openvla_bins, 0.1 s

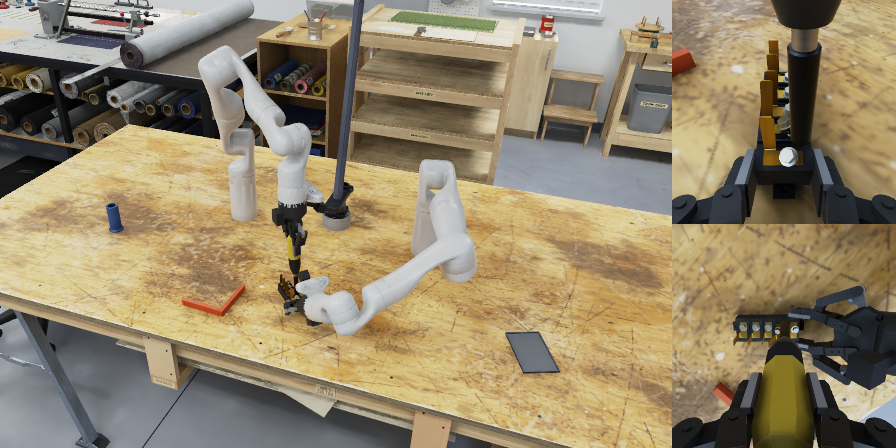R -115 57 1574, -1 86 52, 47 46 -75, 31. L -109 222 1639, -41 4 91, 88 -22 41, 36. Camera 1078, 3 -85 -53

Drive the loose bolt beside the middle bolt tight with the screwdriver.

128 128 128 128 128 128 1 128 128 128 128 128 128 79
